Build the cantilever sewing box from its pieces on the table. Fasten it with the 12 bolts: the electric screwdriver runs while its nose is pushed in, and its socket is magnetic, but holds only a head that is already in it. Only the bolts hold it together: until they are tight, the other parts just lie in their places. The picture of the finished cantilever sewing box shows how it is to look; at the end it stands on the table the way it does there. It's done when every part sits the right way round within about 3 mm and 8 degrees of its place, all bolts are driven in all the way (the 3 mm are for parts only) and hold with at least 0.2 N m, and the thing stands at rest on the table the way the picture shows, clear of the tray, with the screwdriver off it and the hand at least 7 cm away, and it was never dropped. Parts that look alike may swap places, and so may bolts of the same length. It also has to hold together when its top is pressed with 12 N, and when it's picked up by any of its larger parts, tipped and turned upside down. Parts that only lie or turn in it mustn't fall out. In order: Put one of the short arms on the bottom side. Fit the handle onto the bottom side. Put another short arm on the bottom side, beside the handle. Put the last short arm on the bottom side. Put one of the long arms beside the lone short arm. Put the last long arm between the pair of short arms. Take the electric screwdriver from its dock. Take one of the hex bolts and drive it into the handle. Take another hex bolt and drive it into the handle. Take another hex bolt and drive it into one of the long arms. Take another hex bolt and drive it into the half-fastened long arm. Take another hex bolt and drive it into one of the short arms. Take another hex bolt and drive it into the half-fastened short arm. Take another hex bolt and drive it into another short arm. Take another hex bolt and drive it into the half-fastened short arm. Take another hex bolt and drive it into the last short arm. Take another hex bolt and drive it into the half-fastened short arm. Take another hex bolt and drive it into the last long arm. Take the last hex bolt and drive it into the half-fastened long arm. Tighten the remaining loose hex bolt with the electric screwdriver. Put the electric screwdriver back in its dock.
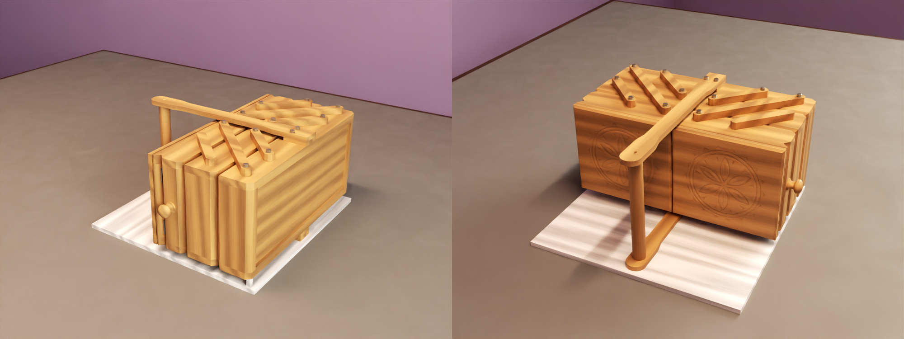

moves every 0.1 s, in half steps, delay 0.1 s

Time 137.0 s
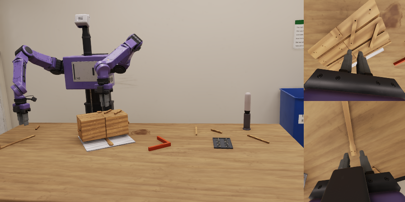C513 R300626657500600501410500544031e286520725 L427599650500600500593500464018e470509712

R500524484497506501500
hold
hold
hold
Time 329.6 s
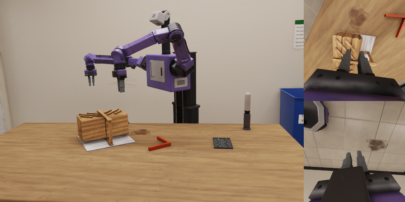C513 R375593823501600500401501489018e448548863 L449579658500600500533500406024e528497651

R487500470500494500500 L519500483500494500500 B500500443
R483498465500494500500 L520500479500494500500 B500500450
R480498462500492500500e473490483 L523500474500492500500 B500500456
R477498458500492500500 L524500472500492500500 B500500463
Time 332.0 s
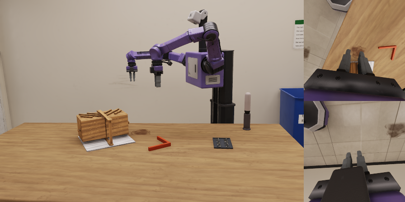C513 R457593859500600500400500502018e534540888 L507578685499600500520500402024e583498662

R493502496 L495504497 B499500503
R487504491 L497504494501498498500 B501500508
R486502481500496500500 L507502488501496498500 B500500515
R489498471502494501500 L521498482500494500500 B500500522
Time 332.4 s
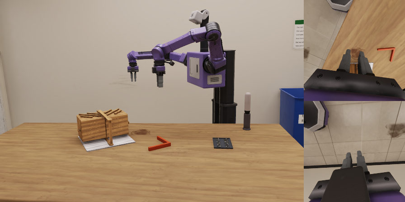C513 R457594857501600500400501501018e535540888 L510579685499600500521500402024e587498663

R486496463502492501500 L527498476500492500500 B500500528
R484498459500492500500 L525500475500492500500 B500500533
R480500457500492500500 L522502476500492500500 B500500539
R482500458500494500500 L523502478500494500500 B500500545
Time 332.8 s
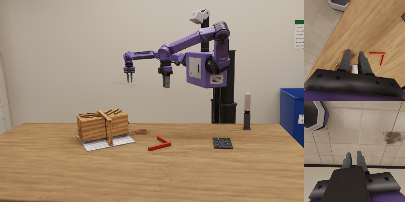C513 R448593837500600500401501488018e519538875 L523579673499600500534500406024e604498660

R485498460500494500500 L527500480500494500500 B500500550
R490498460500494500500 L528500481500494500500 B500500555
R492498461499494502500 L527500483500494500500 B500500560
R493500462499494502500e486502476 L527500485500494500500 B500500564
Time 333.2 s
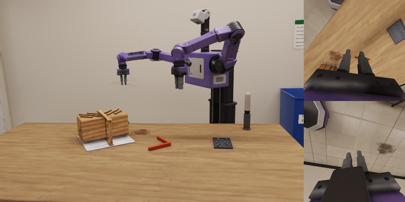C513 R439593809501600500404501472018e506537860 L540579660499600500549500413024e621498660

R495500463499494502500 L526500487500494500500e527510492 B500500568
R499500468500494500500 L524500490500494500500e530528478 B500500572
R501498469500494500500 L523498492498494499500e533540468 B500500575
R504500472 L522500494e536550467 B500500578
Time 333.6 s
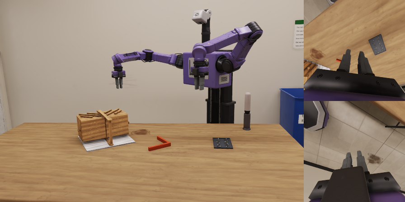C513 R435593768500600500413500450018e489536833 L569579647499600500568500427024e648500664

R503498474500496500500 L521500495500496500500e533550473 B500500581
R504498477500496500500 L520500497500496500500e530546478 B500500583
R505498482 L516500500500496500500e527538485 B500500584
R506500485499496502500 L513500501e519530490 B500500585
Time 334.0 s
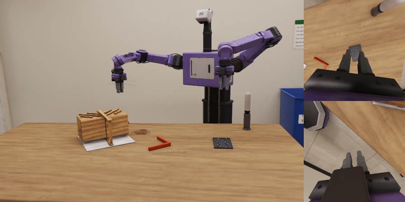C513 R443593723501600501430501429018e478536799 L604579641499600500585500447024e680508674

R506500489 L511500501 B500500586
R504500493 L508500502501498498500e510518494 B500500586
B500500586
B500500585
